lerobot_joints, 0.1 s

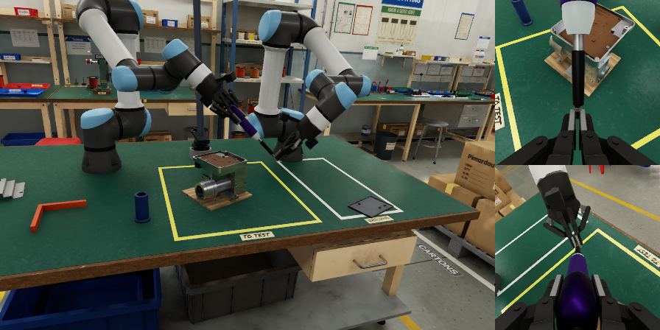R joints 26 -4 124 160 62 -8, 426 30 300, 32 67 -67, 75 -61 -26, 34. L joints -3 7 111 97 55 56, 492 171 183, -27 -58 -77, -91 42 0, 3. Camera 1445 -292 544, -88 32 -36, 32 95 7
{"right_j1.pos": 25.7, "right_j2.pos": -4.2, "right_j3.pos": 123.5, "right_j4.pos": 160.1, "right_j5.pos": 62.0, "right_j6.pos": -8.4, "right_grip.pos": 39, "left_j1.pos": -2.9, "left_j2.pos": 6.7, "left_j3.pos": 111.0, "left_j4.pos": 96.7, "left_j5.pos": 55.4, "left_j6.pos": 55.6, "left_grip.pos": 3}

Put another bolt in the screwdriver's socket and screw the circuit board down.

{"right_j1.pos": 25.9, "right_j2.pos": -3.5, "right_j3.pos": 123.5, "right_j4.pos": 161.0, "right_j5.pos": 62.0, "right_j6.pos": -8.2, "right_grip.pos": 28, "left_j1.pos": -2.9, "left_j2.pos": 6.7, "left_j3.pos": 110.9, "left_j4.pos": 96.5, "left_j5.pos": 55.4, "left_j6.pos": 55.6, "left_grip.pos": 0}
